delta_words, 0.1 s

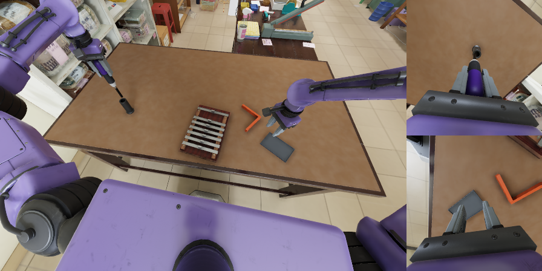R 306 515 313, 0 100 0, -32 0 95, 40. L -427 394 527, -1 100 2, -99 -1 -15, 31. Base. Camera 660, 0 88 48, 100 0 0

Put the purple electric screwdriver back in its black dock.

R right 0 L left 12 down 27 away 3 tipaway 0 close 10 B500500500
